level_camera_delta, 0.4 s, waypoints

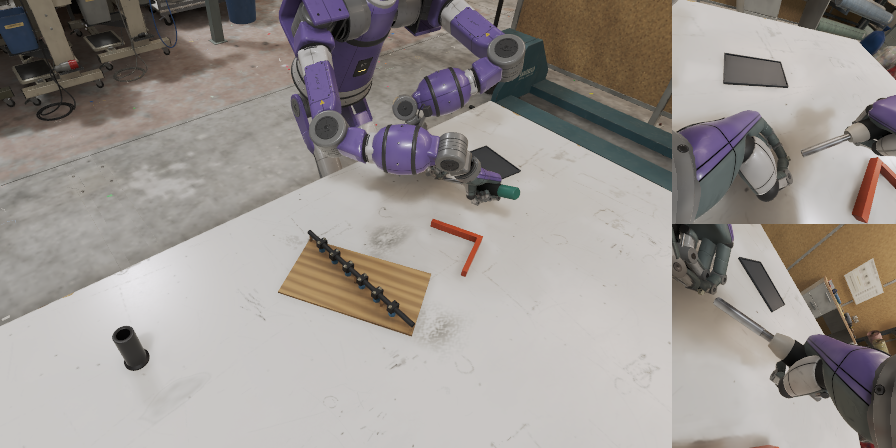R 380 793 883, 22 93 -30, 79 0 61, 0, tips 35 64 103, 21 38 68, 6 37 67, -10 35 60. L 285 808 1017, 1 62 -79, -80 -46 -37, 0, tips 18 -40 106, 19 -53 107, 7 -45 63, -10 -43 55. Base. Camera 1596, 0 69 72, 100 -1 0

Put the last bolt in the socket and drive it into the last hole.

R496505506501500500500t499501499i500508489m499508493r499510493 L500501500500500500500t501496499i501505497m500500501r500500500 B500500500
